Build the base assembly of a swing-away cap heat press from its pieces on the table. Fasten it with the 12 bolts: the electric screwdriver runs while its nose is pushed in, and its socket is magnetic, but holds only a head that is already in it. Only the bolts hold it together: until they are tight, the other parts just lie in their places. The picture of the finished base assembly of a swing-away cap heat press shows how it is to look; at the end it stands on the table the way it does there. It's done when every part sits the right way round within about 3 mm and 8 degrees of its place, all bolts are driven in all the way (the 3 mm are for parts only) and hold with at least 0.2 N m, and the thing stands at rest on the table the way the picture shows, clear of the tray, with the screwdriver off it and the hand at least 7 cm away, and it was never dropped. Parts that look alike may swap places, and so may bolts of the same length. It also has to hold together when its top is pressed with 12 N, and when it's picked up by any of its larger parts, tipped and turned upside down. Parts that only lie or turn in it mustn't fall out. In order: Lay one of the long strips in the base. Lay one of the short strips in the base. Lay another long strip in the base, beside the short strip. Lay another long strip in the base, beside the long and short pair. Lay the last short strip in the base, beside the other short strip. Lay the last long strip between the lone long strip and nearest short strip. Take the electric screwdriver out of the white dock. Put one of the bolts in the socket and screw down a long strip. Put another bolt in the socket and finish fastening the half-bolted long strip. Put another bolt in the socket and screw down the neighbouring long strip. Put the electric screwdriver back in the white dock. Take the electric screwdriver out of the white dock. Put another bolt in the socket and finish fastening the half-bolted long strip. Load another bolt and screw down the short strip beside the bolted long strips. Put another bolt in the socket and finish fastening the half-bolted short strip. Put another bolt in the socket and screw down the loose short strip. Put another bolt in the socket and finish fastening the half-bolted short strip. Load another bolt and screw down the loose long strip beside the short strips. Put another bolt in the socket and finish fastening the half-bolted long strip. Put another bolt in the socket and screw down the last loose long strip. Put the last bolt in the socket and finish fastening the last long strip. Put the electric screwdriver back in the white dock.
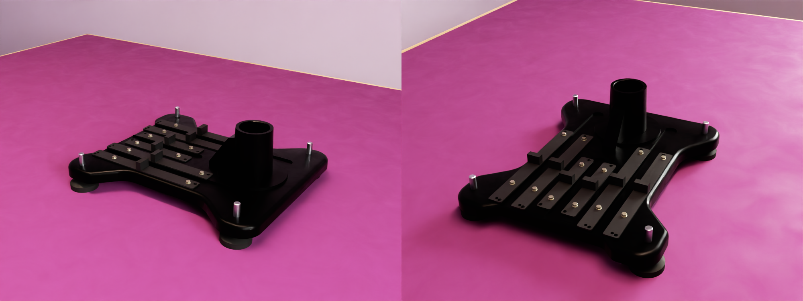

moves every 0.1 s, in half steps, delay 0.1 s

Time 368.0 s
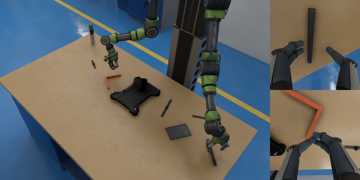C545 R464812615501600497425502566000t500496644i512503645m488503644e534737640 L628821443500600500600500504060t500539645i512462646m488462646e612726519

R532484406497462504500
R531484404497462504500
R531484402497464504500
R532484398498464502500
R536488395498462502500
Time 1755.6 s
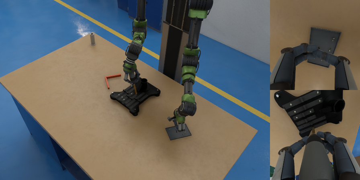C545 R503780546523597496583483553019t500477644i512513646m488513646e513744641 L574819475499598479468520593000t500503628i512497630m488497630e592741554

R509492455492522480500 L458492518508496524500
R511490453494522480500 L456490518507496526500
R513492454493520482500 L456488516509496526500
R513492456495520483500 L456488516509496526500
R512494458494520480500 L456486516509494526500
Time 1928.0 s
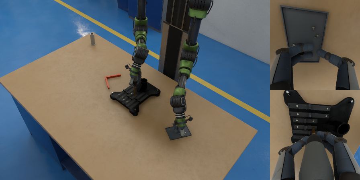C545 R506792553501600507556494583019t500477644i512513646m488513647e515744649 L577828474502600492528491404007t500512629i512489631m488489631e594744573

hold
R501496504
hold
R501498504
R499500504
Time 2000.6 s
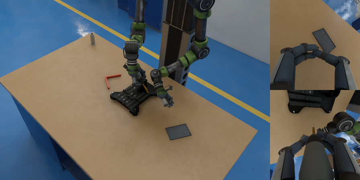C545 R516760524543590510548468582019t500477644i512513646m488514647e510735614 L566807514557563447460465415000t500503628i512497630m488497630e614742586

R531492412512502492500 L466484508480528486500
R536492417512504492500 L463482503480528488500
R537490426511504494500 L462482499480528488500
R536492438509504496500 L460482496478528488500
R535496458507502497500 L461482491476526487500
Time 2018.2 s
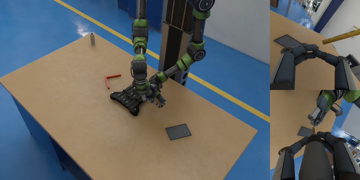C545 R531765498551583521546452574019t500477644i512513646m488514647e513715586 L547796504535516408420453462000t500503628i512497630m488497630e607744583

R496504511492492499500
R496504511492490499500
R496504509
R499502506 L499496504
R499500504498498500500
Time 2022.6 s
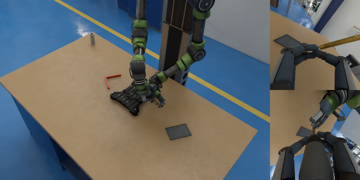C545 R530767500551583521540455580019t500477644i512513646m488514647e512718589 L547796504535516408420453462000t500503628i512497630m488497630e608744583

R503496505
R503498505
R501500504
R502500502498498500500
R502500502496494499500
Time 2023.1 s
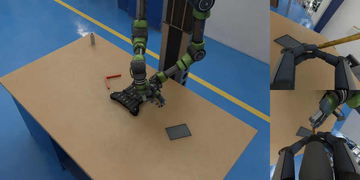C545 R531767500551583521540455580019t500477644i512513646m488514647e513718589 L547796504535516408420453462000t500503628i512497630m488497630e608744583

R501498504494488499500
R501498506493486497500
hold
R499500506498500500500 Lt500490493i500508495m500509495
R499500504504508501500 L500498502t500492495i500506496m500507496
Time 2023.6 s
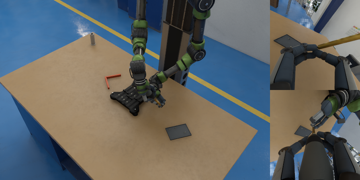C545 R531768501551583521533458584019t500477644i512513646m488514647e512719590 L547796504535516408420453462000t500503628i512497630m488497630e608744583

R500500502507512503500 Lt500499500i500501499m500501499
R502498500509514504500 Lt500501501i500501500
R504496501509516504500 Lm500501500
R504496503509514504500 Lt500499499i500502499m500503499
R501498504504508503500 Lt500492495i500507496m500507496
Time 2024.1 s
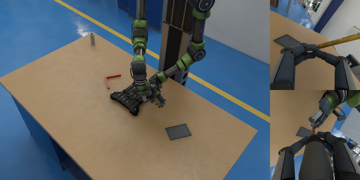C545 R531768500552583521542454578019t500477644i512513646m488514647e513718589 L547796504535516407420453462000t500503628i512496631m488496630e607744583

R501498506500500500500 Lt500495497i500505497m500505497
R499500506494492499500 Lt500501501i500501500m500501500
R499498504494490499500 Lt500502501m500499500
R499498504496492499500
R499496504 Lm500501499
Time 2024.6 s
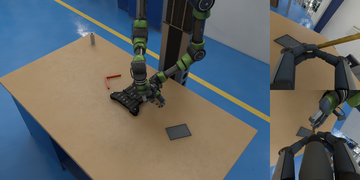C545 R531768500551583521541455579019t500477644i512513646m488514647e513718589 L547796504535516407420453462000t500503628i512496631m488496631e607744583

Lt500495497i500504497m500505497
Lt500497499i500502498m500504498
Lm500503499
Lt500502501i500501500m500500501
Lm500500499
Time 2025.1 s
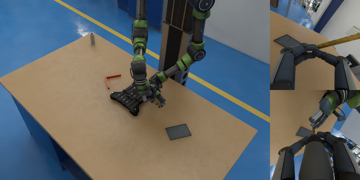C545 R531768500551583521540455580019t500477644i512513646m488514647e513718589 L547796504535516407420453462000t500502628i512496631m488496631e607744583

Lt500497498i500503498m500504498
Lt500497499m500503498
hold
Lt500498499
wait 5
Li500502499
Lt500499500m500502499
hold
Lt500500501i500501499
hold
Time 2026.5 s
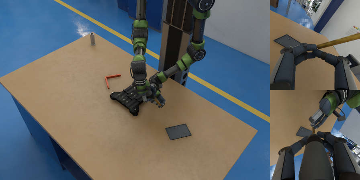C545 R531768500551583521540455580019t500477644i512513646m488514647e513718589 L547796504535516407420453462000t500502629i512496631m488496631e607744583

Lm500501499
Li500501499
hold
R499496504
R497494504
R495492503
R496490501
R494488501
R494486501
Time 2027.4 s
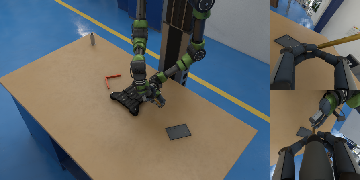C545 R531767500551583521540455580019t500477644i512513646m488514647e513718589 L547796504535516407420453462000t500502629i512495631m488496631e607744583

R492484500
R492482500 Lt500503501i500500501m500501500
R492484500 Lt500503500
Lt500502500
Lm500500499
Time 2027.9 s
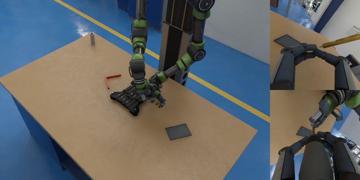C545 R529765500551583521540455580019t500477644i512513646m488514647e512718589 L547796504535516408420453462000t500504629i512496631m488496631e607744583

Li500500499
hold
hold
hold
Lm500501500
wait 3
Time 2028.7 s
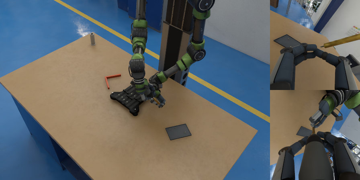C545 R529765500551583521540455580019t500477644i512513646m488514647e512717588 L547796504535516408420453462000t500505629i512496630m488496631e607744583

hold
hold
hold
hold
hold
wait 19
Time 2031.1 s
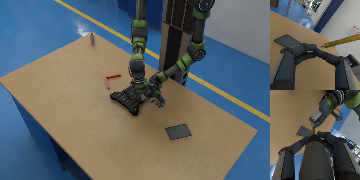C545 R529765500551583521540455580019t500477644i512513646m488514647e512717588 L547796504535516408420453462000t500505629i512496630m488496631e607744583

hold
hold
hold
hold
hold
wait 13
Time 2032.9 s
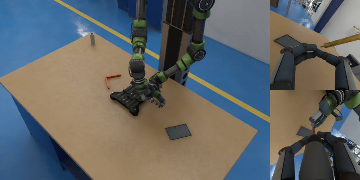C545 R529765500551583521540455580019t500477644i512513646m488514647e512717588 L547796504535516408420453462000t500505629i512496630m488496631e607744583

hold
hold
hold
hold
hold
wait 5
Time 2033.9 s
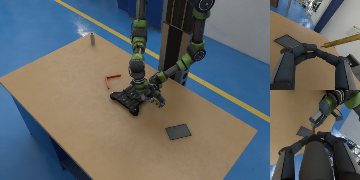C545 R529765500551583521540455580019t500477644i512513646m488514647e512717588 L547796504535516408420453462000t500505629i512496630m488496631e607744583

hold
R500494502 L503504505
R496490501 L509514508502500502500
R489486502 L514526513505502505500
R485484503 L517538519510504512500
R481486504 L519548526517506517500m500500499
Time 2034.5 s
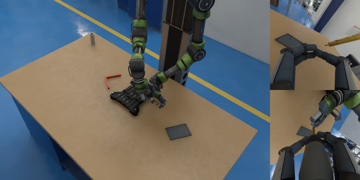C545 R528764500551583521540455580019t500477644i512513646m488514647e511717588 L548798504534517408421452462000t500505629i512496630m488496631e608744583

R472488507500500498500 L521554530522506523500t500503500i500497500m500497499
R463490511 L521552528523504527500t500507501i500493501m500493500
R452492517498502498500 L522546525523498529500t500509500i500492500m500492500
R441496523498502498500 L523538517523490529500t500507500
R429500529499502496500 L521524506521482526500
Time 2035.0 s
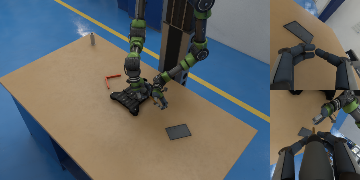C545 R522762501552583521540455580019t500477644i512513646m488514647e508718589 L552810510527537411429445456002t500510630i512491631m488491631e613743583

R422502536499502496500 L522514494519476526500
R421506540 L521504484518472524500m500499500
R422508544498502500500 L521498475516468521500
R428514547498502502500 L520492469514466521500
R435520551497504506500 L522492468512464521500
